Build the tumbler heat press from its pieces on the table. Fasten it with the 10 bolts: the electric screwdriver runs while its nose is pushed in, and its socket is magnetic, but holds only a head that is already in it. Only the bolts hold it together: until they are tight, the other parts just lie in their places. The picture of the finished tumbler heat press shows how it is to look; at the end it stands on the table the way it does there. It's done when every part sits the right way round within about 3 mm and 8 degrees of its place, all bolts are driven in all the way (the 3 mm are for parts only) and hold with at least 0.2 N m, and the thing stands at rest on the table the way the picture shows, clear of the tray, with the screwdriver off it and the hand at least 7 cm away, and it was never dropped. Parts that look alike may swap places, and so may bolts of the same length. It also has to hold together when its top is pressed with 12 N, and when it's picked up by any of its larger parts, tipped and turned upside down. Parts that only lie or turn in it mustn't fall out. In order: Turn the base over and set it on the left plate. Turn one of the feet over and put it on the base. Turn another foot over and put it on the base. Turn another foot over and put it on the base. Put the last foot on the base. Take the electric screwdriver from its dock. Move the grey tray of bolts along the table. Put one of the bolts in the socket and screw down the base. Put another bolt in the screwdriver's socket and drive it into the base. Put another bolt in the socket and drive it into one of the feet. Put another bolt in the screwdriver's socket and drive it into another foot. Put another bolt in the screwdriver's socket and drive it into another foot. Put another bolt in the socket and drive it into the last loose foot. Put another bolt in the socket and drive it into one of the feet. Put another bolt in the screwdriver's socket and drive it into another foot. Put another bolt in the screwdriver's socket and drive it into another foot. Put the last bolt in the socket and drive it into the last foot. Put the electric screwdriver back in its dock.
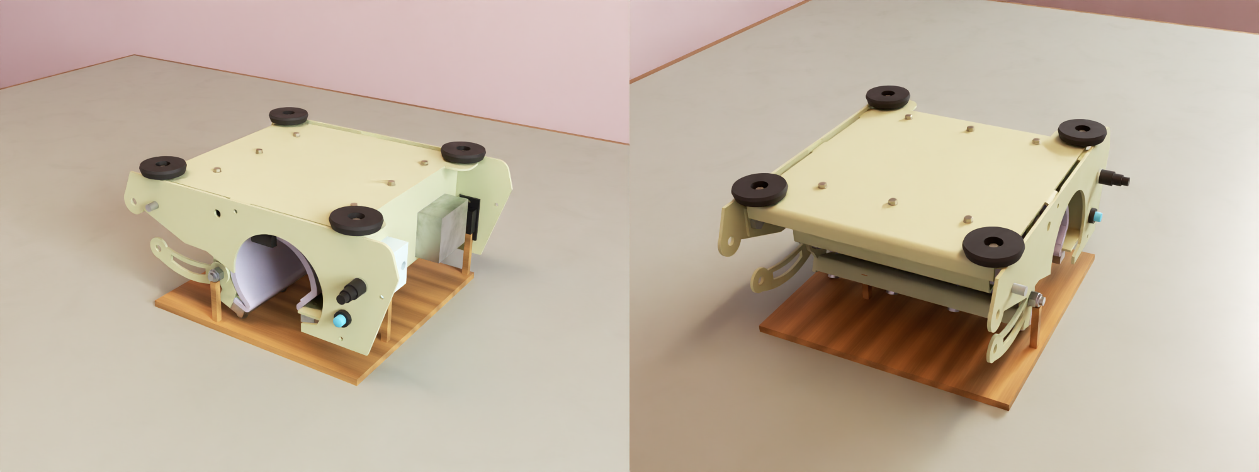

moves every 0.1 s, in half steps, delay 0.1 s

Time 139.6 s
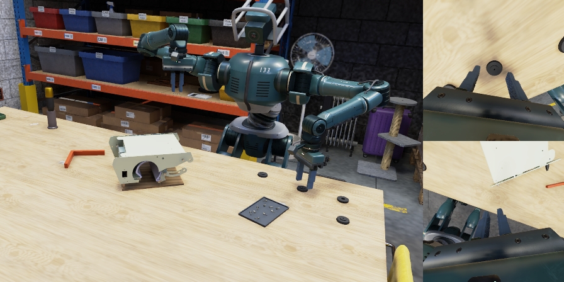C520 R469571590500600500402500480017e430535652 L590636534500600500467500594058e652558569

hold
hold
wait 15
L499504502
L499508502
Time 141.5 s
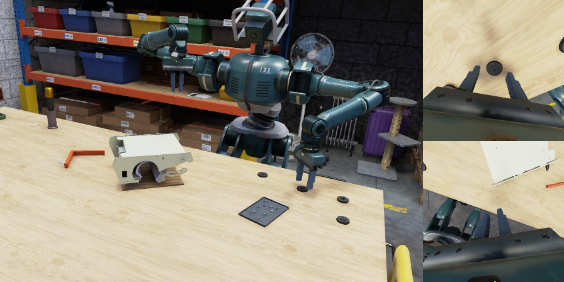C520 R469571590500600500402500480017e430535652 L590636534500600500467500594058e652558569

L498510504
L499510502
L499510502
L500510500
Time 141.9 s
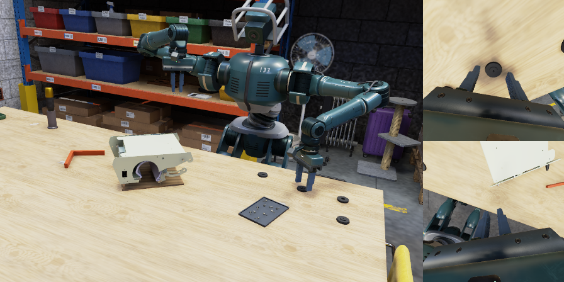C520 R469571590500600500402500480017e430535652 L589638535500600500467500594058e652558568

L500512500
L500512500
L498510499
L498506499
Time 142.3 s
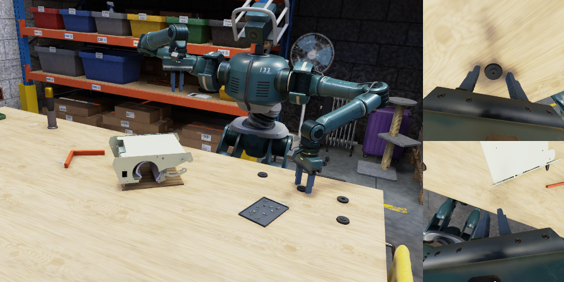C520 R469571590500600500402500480017e430535652 L589640535500600500467500594058e651559568

L500506500
L500508500
L500508500
L500500500
